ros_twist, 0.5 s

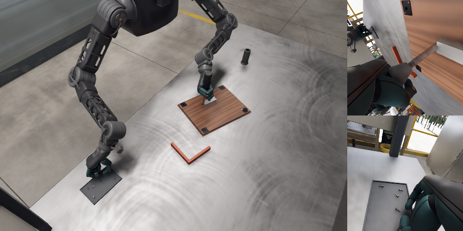R 394 -672 17, 24 -10 -97, -38 -92 0, 5, tips 18 32 106, 18 62 107, 6 43 74, -10 40 66. L 511 -69 120, 96 -9 -26, 17 93 32, 0, tips 37 -65 102, 19 -35 72, 5 -34 72, -9 -30 68. Base. Camera 936 -801 962, -45 47 -76, 72 69 0

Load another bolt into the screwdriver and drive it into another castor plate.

right_twist: {linear: {x: 0.011, y: -0.024, z: -0.030}, angular: {x: 0.00, y: 0.00, z: -0.10}}
right_gripper: {position: 0.000}
right_thumb: {thumb_x: 0.001, thumb_y: 0.008, thumb_z: -0.002}
right_index: {index_x: 0.001, index_y: -0.006, index_z: -0.002}
right_middle: {middle_x: 0.000, middle_y: 0.000, middle_z: -0.012}
right_ring: {ring_x: 0.000, ring_y: 0.001, ring_z: -0.012}
left_twist: {linear: {x: 0.000, y: 0.000, z: 0.000}, angular: {x: 0.00, y: 0.00, z: 0.00}}
left_gripper: {position: 0.000}
left_thumb: {thumb_x: 0.000, thumb_y: 0.000, thumb_z: 0.000}
left_index: {index_x: 0.000, index_y: 0.000, index_z: 0.000}
left_middle: {middle_x: 0.000, middle_y: 0.000, middle_z: 0.000}
left_ring: {ring_x: 0.000, ring_y: 0.000, ring_z: 0.000}
cmd_vel: {linear: {x: 0.000, y: 0.000}, angular: {z: 0.000}}
